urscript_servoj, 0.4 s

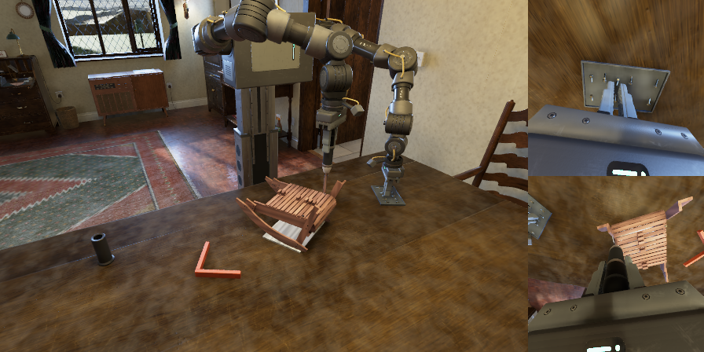R joints 103 -3 -118 74 -65 20 -42, 571 -26 299, 0 0 -100, 50 -87 0, 31. L joints 78 24 -137 72 -37 3 -159, 532 308 27, 0 0 -100, -83 55 0, 9. Torso joints 868. Base. Camera 1287 -552 657, -81 34 -47, 40 92 -2
servoj([1.7925, -0.0555, -2.0667, 1.2832, -1.1414, 0.3558, -0.7348]) # right
rq_move(184) # right
servoj([1.3579, 0.4176, -2.3934, 1.2521, -0.6466, 0.0564, -2.7734]) # left
rq_move(233) # left
set_torso([0.868])
set_base([0.000, 0.000, 0.0000])

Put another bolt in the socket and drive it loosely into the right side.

servoj([1.7921, -0.0554, -2.0657, 1.2867, -1.1414, 0.3529, -0.7317]) # right
rq_move(255) # right
set_base([0.000, 0.000, 0.0001])
